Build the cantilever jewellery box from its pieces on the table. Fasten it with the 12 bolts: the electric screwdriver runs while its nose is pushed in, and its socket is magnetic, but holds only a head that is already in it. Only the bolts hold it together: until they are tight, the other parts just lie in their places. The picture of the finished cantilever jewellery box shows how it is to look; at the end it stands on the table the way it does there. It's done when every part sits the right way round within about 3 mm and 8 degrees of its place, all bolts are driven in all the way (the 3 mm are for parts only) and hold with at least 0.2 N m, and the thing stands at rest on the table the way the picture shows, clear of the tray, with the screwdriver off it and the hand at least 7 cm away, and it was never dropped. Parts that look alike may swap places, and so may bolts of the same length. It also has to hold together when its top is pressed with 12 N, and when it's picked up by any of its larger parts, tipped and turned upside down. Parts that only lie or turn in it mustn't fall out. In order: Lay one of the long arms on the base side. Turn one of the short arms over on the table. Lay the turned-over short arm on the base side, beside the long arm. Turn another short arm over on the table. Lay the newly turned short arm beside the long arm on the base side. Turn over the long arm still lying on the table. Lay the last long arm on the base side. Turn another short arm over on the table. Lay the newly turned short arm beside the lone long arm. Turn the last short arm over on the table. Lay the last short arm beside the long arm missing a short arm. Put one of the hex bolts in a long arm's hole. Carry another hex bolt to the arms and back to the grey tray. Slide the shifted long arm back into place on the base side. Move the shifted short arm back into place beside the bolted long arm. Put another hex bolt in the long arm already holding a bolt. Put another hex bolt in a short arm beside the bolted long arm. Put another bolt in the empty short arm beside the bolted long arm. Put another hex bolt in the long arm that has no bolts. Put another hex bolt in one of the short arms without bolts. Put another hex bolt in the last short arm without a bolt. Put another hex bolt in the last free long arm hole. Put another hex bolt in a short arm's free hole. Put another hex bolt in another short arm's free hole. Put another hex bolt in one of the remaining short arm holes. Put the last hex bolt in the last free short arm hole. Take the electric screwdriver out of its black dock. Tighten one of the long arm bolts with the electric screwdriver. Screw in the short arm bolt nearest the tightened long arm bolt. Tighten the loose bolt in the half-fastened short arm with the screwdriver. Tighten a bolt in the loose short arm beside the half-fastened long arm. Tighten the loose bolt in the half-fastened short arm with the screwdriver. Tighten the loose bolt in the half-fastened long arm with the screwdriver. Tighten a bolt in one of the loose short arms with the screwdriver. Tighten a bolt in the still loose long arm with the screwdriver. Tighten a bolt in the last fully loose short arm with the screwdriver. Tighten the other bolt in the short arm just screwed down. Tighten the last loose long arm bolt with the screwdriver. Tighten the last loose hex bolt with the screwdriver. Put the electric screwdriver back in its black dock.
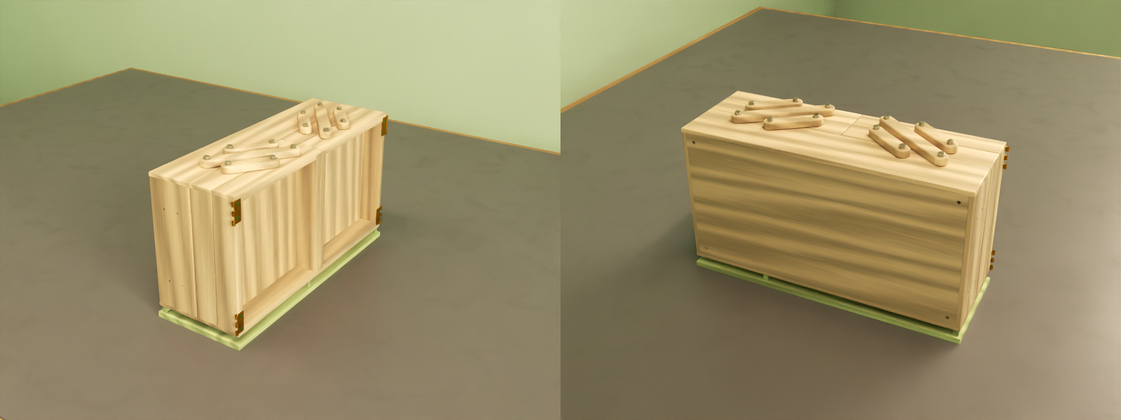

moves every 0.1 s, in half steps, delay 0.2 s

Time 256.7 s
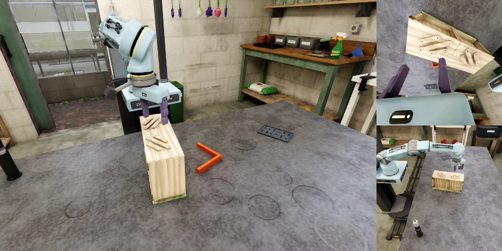C529 R475567385500600500422500562065e439514458

B501560501
B501560500
B500560500
B501556500
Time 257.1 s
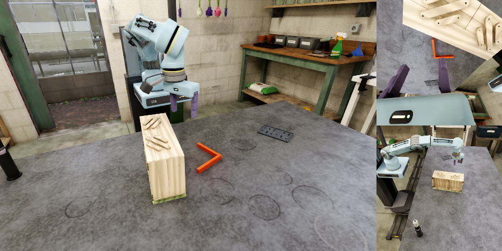C529 R495566393500600500422500562065e463514468

B501550500
B500540500
B500529500
B500516500
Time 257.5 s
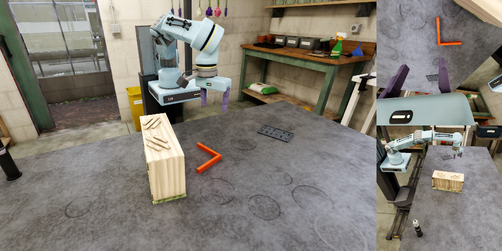C529 R517567403500600500422500562065e483514477

hold
hold
hold
hold
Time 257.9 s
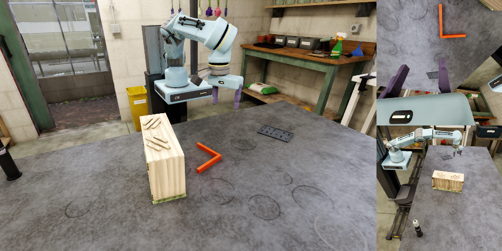C529 R522567405500600500422500562065e487514478

hold
hold
hold
hold
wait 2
